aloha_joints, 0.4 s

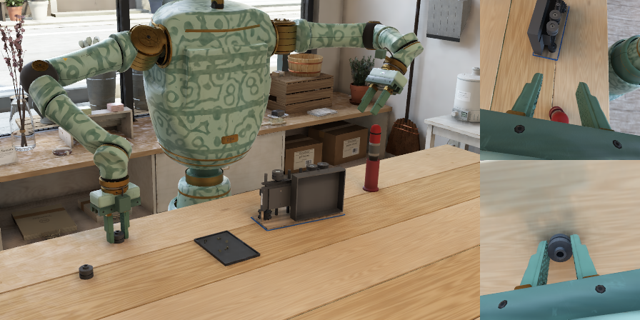R joints 49 82 -72 106 94 -72 40, 363 -461 15, 0 0 -100, -12 99 0, 29. L joints 98 73 -89 105 150 -84 -47, 455 269 256, -1 -64 -77, -99 11 -8, 46. Torso joints 296. Base. Camera 1655 -979 680, -78 53 -32, 56 83 1
[1.714, 1.266, -1.550, 1.826, 2.610, -1.467, -0.827, 0.42, 0.857, 1.437, -1.260, 1.846, 1.643, -1.261, 0.690, 0.26, 0.296, 0.000, 0.000, 0.000]

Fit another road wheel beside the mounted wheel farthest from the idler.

[1.689, 1.253, -1.532, 1.908, 2.575, -1.368, -0.799, 0.42, 0.882, 1.471, -1.235, 1.893, 1.714, -1.303, 0.695, 0.00, 0.296, 0.000, 0.000, 0.000]
